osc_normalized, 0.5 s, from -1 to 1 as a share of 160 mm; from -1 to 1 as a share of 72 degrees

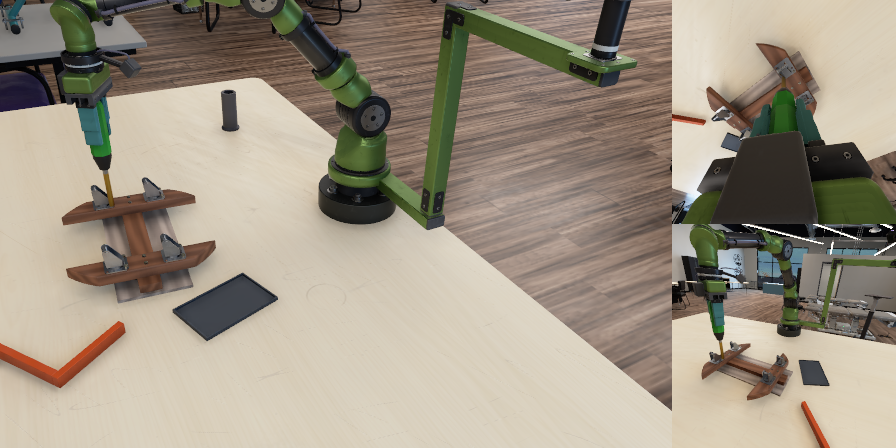R 485 -135 200, 0 0 -100, -50 -87 0, 34. Camera 602 977 674, -42 -74 -54, -88 47 3

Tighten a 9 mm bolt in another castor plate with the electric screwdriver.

[0.000, 0.000, 0.000, 0.000, 0.000, 0.000, 1.00]
